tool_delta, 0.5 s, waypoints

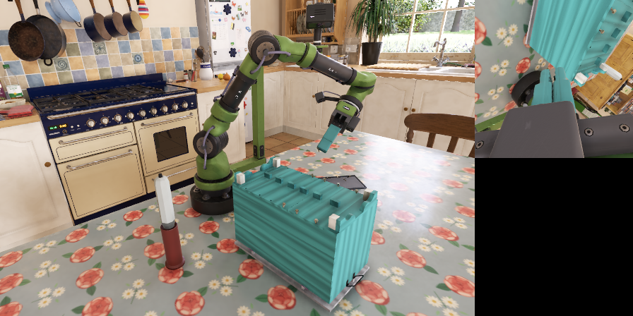R 226 286 737, -58 70 -41, -17 -59 -79, 6. Camera 500, -2 39 92, 100 5 0

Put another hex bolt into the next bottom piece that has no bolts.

R491544515498511429494
